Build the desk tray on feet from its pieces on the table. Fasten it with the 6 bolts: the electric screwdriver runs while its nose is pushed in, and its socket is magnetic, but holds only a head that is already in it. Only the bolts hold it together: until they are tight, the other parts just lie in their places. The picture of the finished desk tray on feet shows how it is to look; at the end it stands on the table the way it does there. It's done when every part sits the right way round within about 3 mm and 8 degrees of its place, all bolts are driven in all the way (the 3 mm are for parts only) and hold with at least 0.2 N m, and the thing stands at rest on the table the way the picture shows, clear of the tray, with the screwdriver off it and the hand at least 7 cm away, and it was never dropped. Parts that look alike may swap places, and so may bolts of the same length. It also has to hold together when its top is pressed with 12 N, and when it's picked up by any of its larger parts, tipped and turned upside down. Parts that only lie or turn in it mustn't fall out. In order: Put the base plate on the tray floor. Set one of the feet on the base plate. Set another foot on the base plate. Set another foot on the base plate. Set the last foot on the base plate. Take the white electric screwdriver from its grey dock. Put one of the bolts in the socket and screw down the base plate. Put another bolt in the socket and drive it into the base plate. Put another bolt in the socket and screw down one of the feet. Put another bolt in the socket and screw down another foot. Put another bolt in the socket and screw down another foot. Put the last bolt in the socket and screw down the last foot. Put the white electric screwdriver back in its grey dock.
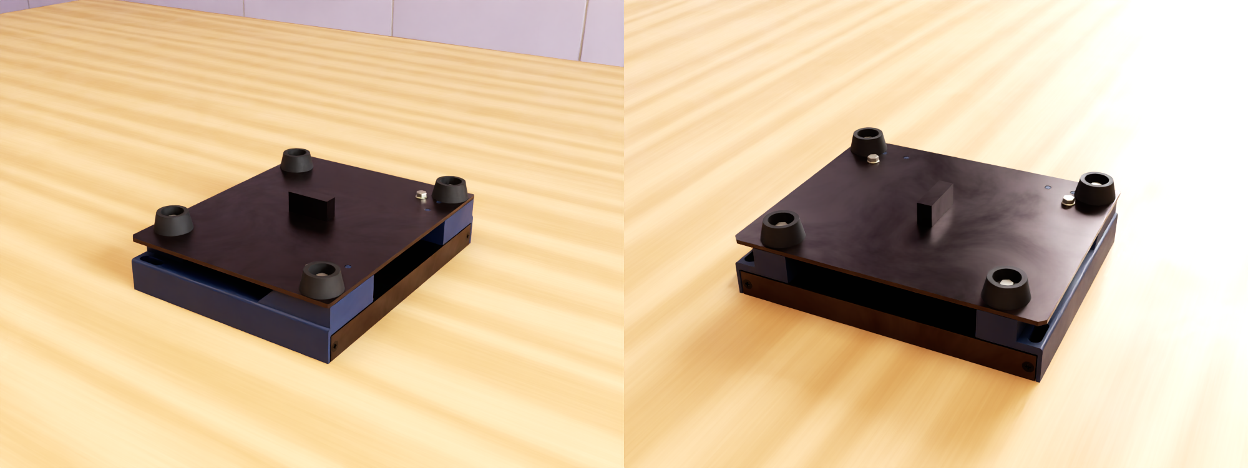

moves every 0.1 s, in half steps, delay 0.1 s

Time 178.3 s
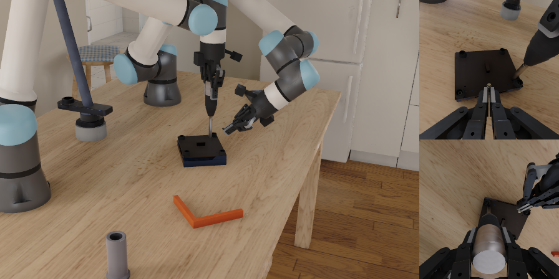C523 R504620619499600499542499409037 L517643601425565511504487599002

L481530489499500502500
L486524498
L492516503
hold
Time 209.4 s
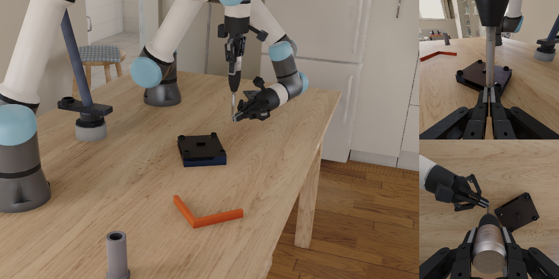C523 R521602627499600500457499410037 L525643629424523439437499578002

R502502501500574500500
hold
R500502500500504500500
R500502500500494500500
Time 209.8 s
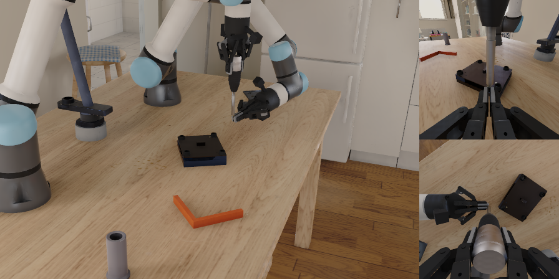C523 R522602627499600500425500434037 L525643629424523439437499578002

R500502500500492500500
R500500500
hold
hold
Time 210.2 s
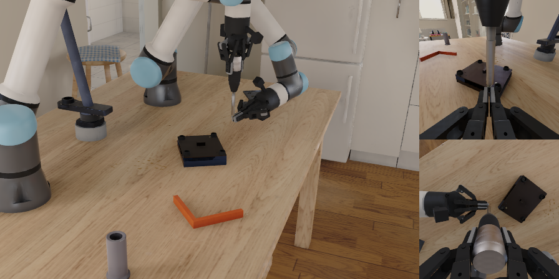C523 R521602627499600500427499431037 L525643629424523439437499578002

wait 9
R502498501500502500500
R502498501500530500500
R500498500500564500500
R501500498498582499500
R501500498498584499500
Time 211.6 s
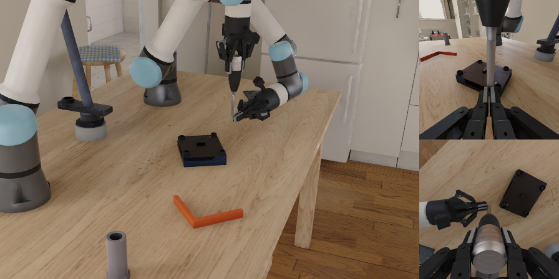C523 R522602627499600500413499451037 L525643629424523439437499578002

R500500500500554500500
R500500500500514500500
R500500500500496500500
R500500500500492500500
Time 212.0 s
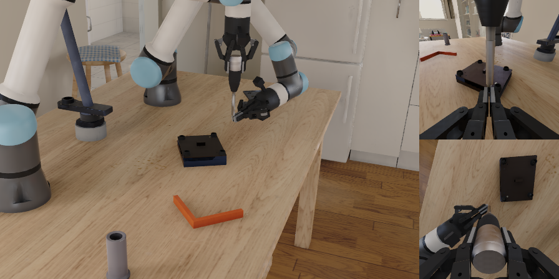C523 R522602627500600500401500488037 L525643629424523439437499578002

R500500500500494500500
hold
R500498500
hold
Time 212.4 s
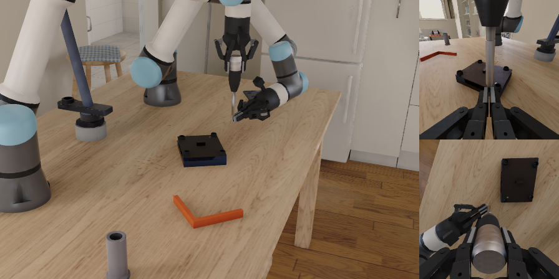C523 R522602627500600500401500484037 L525643629424523439437499578002

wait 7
R500500500
hold
R500500500500486500500
R500500500500452500500
R499500502500424500500
R499500502500414500500
